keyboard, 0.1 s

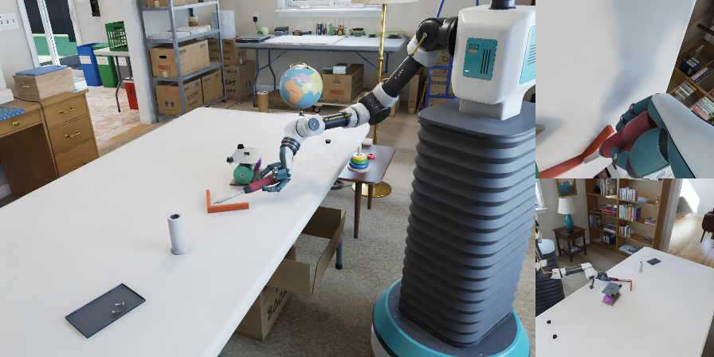R -41 624 1289, -87 27 -40, 48 59 -65, 22, tips 17 30 124, 24 66 125, 6 68 125, -10 43 56, -22 42 51. Base. Camera 682, -2 43 90, 100 4 0

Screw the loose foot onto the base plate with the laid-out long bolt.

> d1 r1 x15
